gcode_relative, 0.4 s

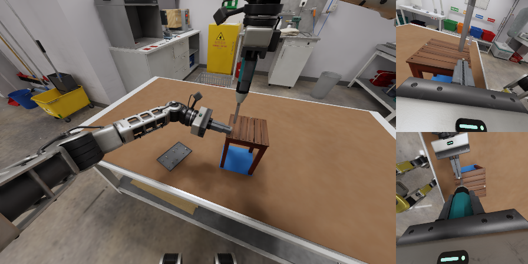R 468 -125 380, 0 -1 -100, 96 -28 1, 34. L 463 -106 211, -29 -94 -17, -95 30 0, 2. Base. Head 0 44. Camera 122 0 531, 72 0 -70, 0 -100 0

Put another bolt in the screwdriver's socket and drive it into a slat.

T1 G91 G1 X-6.4 Y7.8 Z-5.6 A0.0 B0.0 C0.0 S1.1
T2 G91 G1 X0.0 Y0.0 Z0.0 A0.0 B0.0 C0.0 S0.4
